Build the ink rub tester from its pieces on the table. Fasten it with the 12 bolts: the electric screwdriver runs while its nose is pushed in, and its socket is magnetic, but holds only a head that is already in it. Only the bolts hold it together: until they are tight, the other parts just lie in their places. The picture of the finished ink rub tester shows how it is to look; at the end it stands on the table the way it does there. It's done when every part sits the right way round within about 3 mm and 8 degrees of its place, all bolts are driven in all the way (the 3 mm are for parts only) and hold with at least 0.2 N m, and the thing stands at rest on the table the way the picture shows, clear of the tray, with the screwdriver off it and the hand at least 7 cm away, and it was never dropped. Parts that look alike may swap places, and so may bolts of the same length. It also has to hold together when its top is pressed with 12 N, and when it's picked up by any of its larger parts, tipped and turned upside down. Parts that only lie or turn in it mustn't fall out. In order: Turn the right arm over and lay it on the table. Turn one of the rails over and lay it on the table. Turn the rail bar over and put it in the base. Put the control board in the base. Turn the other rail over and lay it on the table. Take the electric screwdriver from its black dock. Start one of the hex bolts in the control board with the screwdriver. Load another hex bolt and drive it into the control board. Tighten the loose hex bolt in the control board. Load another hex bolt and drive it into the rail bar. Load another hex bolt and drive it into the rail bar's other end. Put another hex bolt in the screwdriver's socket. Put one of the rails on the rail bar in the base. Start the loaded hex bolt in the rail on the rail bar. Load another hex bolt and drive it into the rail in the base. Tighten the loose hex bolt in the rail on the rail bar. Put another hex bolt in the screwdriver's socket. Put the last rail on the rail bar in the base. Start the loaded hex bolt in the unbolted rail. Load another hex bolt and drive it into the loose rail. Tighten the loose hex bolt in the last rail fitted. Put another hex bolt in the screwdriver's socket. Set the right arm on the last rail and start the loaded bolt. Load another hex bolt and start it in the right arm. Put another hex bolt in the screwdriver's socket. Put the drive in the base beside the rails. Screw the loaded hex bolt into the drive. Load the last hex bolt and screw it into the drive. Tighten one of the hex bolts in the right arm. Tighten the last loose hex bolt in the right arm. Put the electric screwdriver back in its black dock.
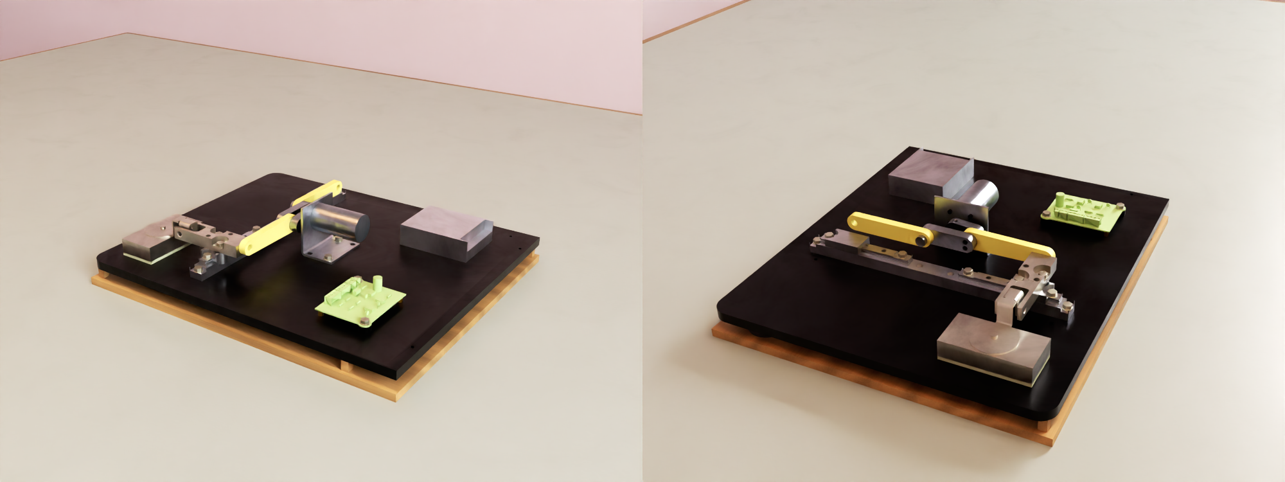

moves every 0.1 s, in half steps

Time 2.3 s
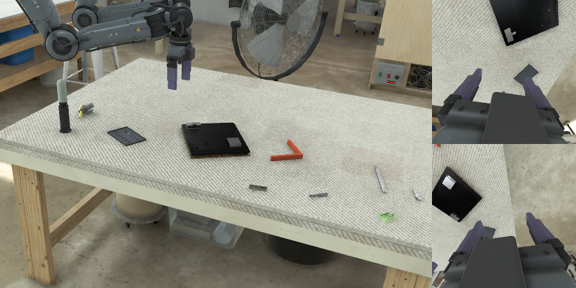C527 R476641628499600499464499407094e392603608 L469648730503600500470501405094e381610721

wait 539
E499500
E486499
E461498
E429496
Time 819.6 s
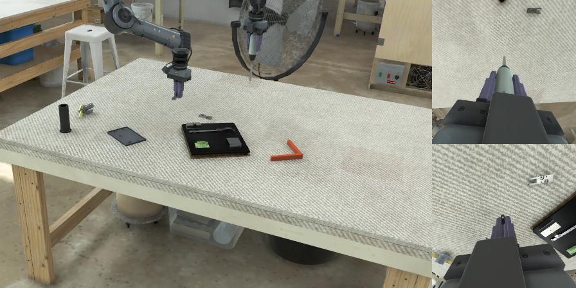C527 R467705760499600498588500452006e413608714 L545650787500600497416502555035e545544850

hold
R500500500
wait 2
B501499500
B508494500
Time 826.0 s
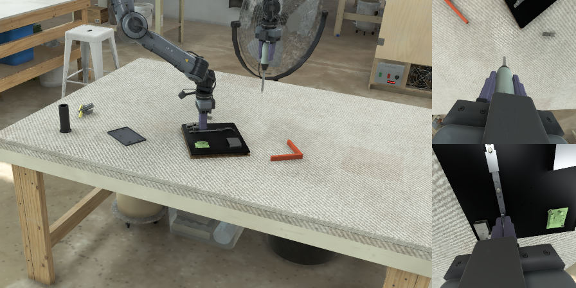C527 R496718709501600499520499402006e430609688 L557650756500600497416502555035e556544818

hold
hold
hold
hold
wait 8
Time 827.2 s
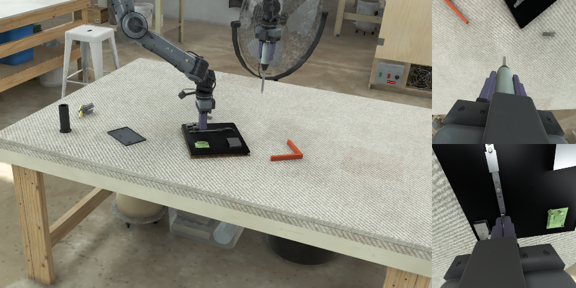C527 R496718709501600499520499402006e430609688 L557650756500600497416502555035e556544818

hold
hold
hold
hold
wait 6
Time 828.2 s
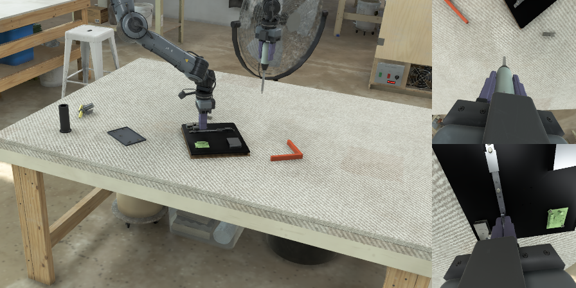C527 R496718709501600499520499402006e430609688 L557650756500600497416502555035e556544818

hold
hold
hold
hold
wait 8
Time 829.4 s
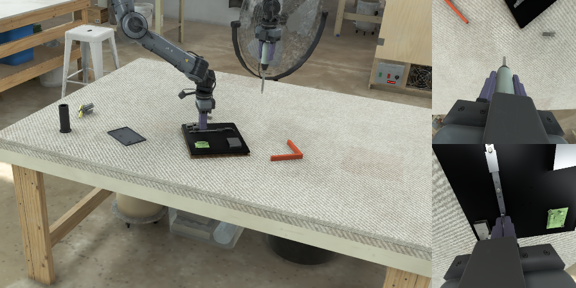C527 R496718709501600499520499402006e430609688 L557650756500600497416502555035e556544818

hold
hold
hold
R502502499
R503506500
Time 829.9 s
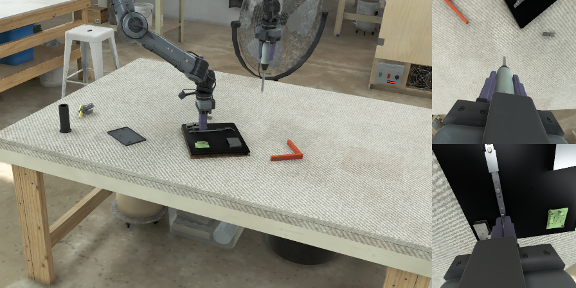C527 R496718709501600499520498402006e430609689 L557650756500600497416502555035e556544818

R503508500500502497500
R502508499
R499506498
hold
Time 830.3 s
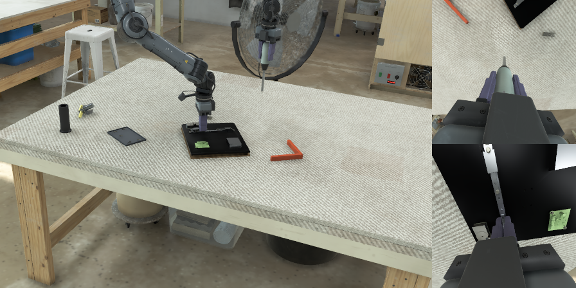C527 R496720709502600499519498402006e430609689 L557650755500600497416502555035e556544818

hold
hold
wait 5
R502500499
R502502499
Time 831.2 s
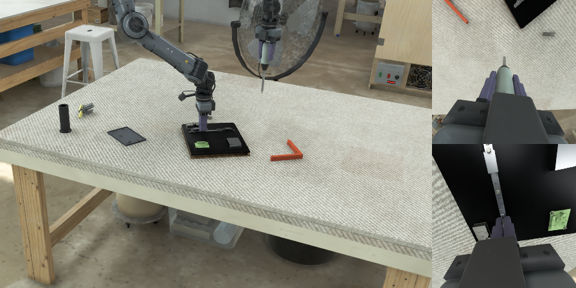C527 R496720709502600499519498402006e430609689 L557650756500600497416502555035e556544818

R504504499
R503504500
R500504500
R500504500
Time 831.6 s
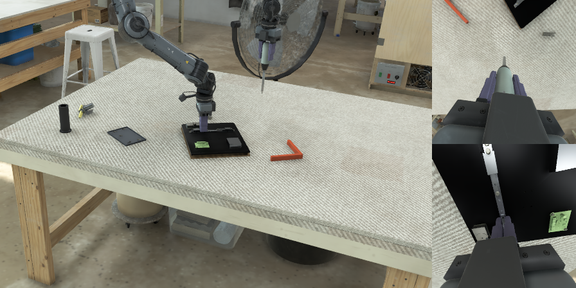C527 R497721709502600499520498402006e431609690 L557650756500600497416502555035e556544818

hold
hold
hold
hold
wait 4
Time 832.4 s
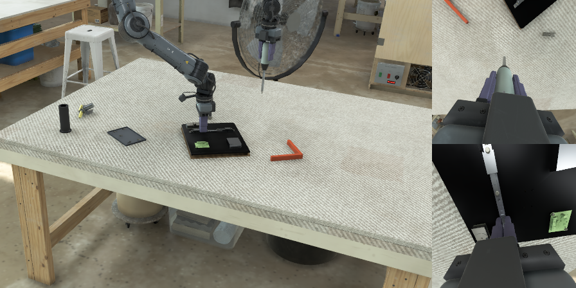C527 R496721709501600499520498402006e431609690 L557650755500600497416502555035e556544818

hold
hold
hold
hold
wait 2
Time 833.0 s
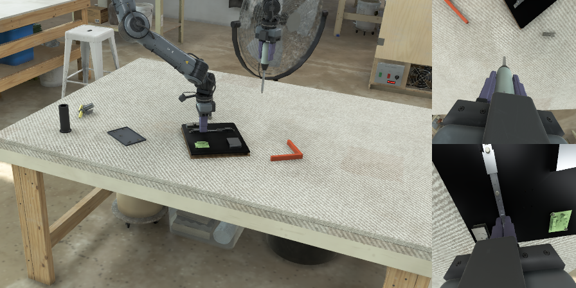C527 R496721709501600499520498402006e431609690 L557650755500600497416502555035e556544818

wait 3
R501502502500500500515
R501502502500500500508
hold
hold
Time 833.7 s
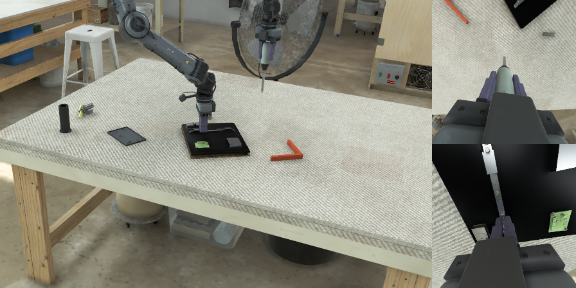C527 R497721709501600499520498402015e432609690 L557650755500600497416502555035e556544818

hold
hold
R502498499
hold
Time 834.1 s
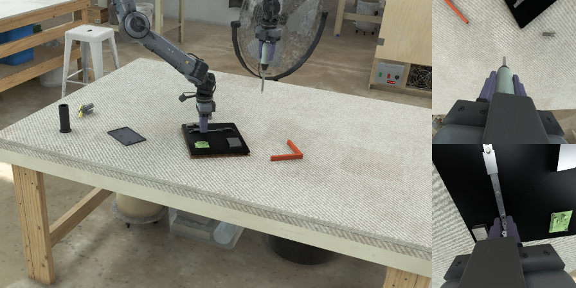C527 R497721709501600499520498402014e431609690 L557650756500600497416502555035e556544818

R502494499
R502484499
R501474502500500500516
R500462503
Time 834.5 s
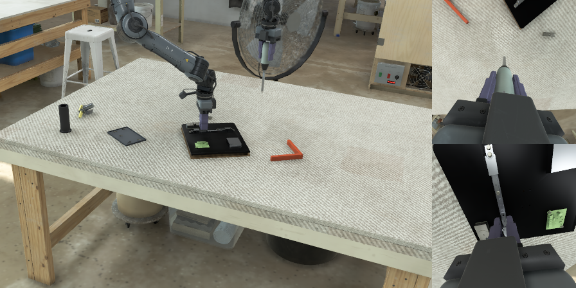C527 R497717710502600499520498402014e430609689 L557650756500600497416502555035e556544818

R500460503500500500525
R500468500e492498486
R500482497
R500492497
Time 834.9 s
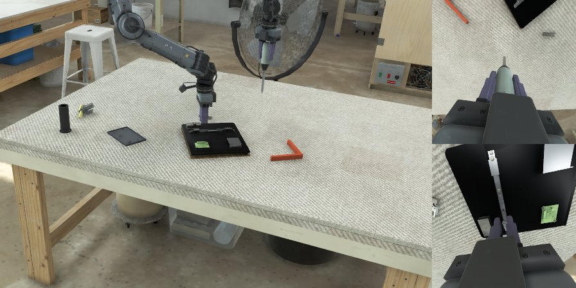C527 R497710709502600499520498402014e428609686 L557650755500600497416502555035e556544818

R500498500
hold
hold
hold
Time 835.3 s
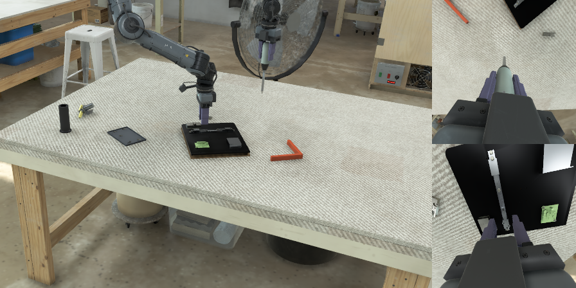C527 R497710709502600499519498402039e427609686 L557650756500600497416502555035e556544818

hold
hold
hold
hold
hold
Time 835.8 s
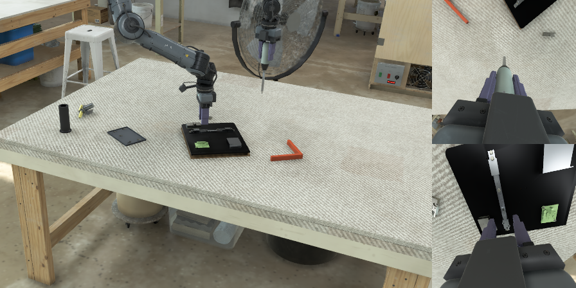C527 R497710709502600499519498402039e428609686 L557650756500600497416502555035e556544818

hold
hold
hold
hold
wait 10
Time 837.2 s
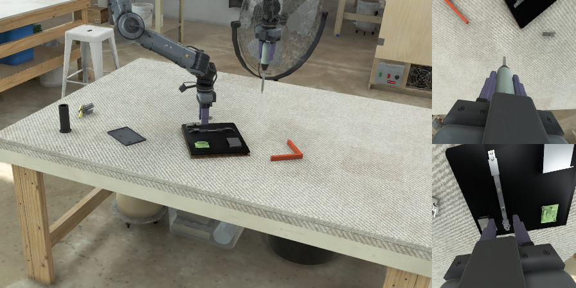C527 R497710709502600499519498402039e428609686 L557650756500600497416502555035e556544818

hold
hold
hold
hold
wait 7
